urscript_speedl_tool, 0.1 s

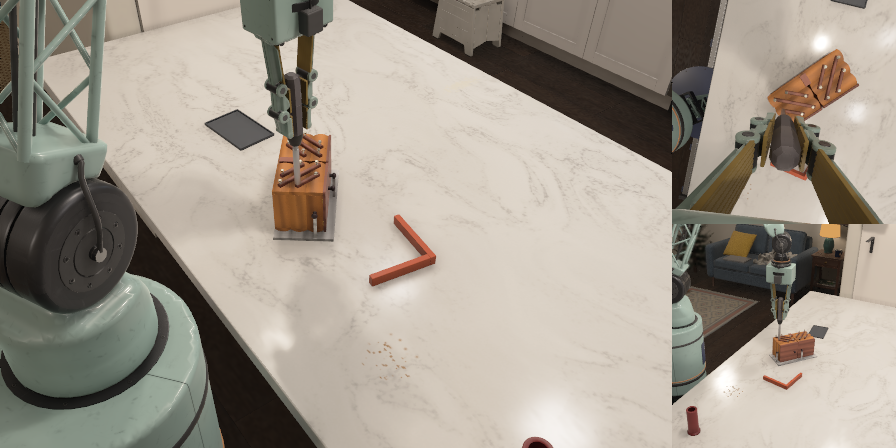R -73 573 945, 0 100 2, 71 -1 71, 28. Base. Camera 822, 0 65 76, 100 0 0

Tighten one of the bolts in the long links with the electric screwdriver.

speedl(in_tool([0.000, 0.000, 0.000, 0.00, 0.00, 0.00]), a=5)
rq_move(255)
set_base([0.000, 0.000, 0.00])
